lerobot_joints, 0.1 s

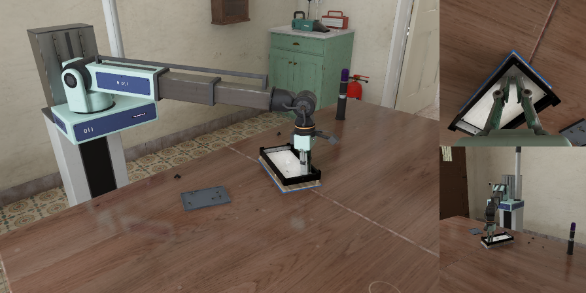R joints -33 86 175 166 -1 -82 12, 740 435 48, 7 2 -100, 36 -93 1, 13. Torso joints 605. Base. Camera 1393 -404 658, -72 53 -44, 62 79 -5
{"j1.pos": -32.6, "j2.pos": 85.7, "j3.pos": 175.3, "j4.pos": 166.0, "j5.pos": -1.3, "j6.pos": -81.6, "j7.pos": 11.6, "grip.pos": 14, "t1.pos": 605.0, "forward.pos": 0.0, "left.pos": 0.0, "turn_left.pos": 0.0}

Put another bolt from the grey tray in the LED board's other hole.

{"j1.pos": -32.1, "j2.pos": 87.3, "j3.pos": 175.2, "j4.pos": 166.0, "j5.pos": -0.9, "j6.pos": -85.1, "j7.pos": 7.5, "grip.pos": 14, "t1.pos": 605.0, "forward.pos": 0.0, "left.pos": 0.2, "turn_left.pos": 0.0}
